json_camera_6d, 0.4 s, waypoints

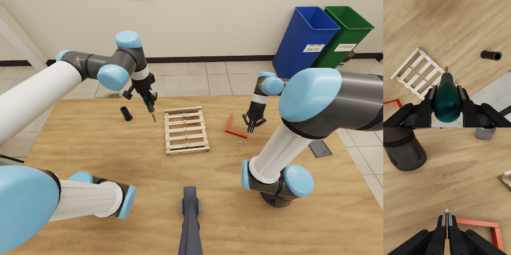R 324 6 898, -16 92 35, -96 -23 17, 2. L -202 -128 756, 0 53 85, -79 -52 32, 37. Camera 850, 0 -53 -85
{"right": {"position": [0.324, 0.006, 0.898], "rotation": [-0.239, 0.310, -0.920, -0.959, -0.227, 0.172], "gripper": 0.002}, "left": {"position": [-0.202, -0.128, 0.756], "rotation": [-0.615, 0.668, -0.419, -0.789, -0.523, 0.323], "gripper": 0.037}}

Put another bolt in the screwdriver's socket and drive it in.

{"right": {"position": [0.229, -0.010, 0.910], "rotation": [-0.335, -0.002, -0.942, -0.836, -0.462, 0.298], "gripper": 0.000}, "left": {"position": [-0.202, -0.129, 0.755], "rotation": [-0.615, 0.668, -0.420, -0.789, -0.522, 0.326], "gripper": 0.027}}
